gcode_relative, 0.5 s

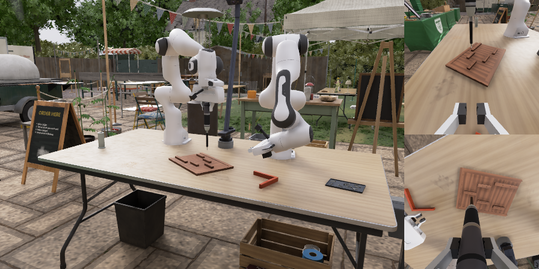R 442 78 311, 0 1 -100, -37 -93 -1, 30. L 442 315 128, 0 -93 -37, -100 0 -1, 14. Camera 1811 738 511, -87 -44 -21, -45 89 0

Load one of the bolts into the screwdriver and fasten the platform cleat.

T1 G91 G1 X-15.3 Y-103.1 Z-28.1 A0.0 B0.0 C-0.4 S0.0
T2 G91 G1 X-11.5 Y112.6 Z4.9 A23.1 B-0.4 C0.0 S13.7
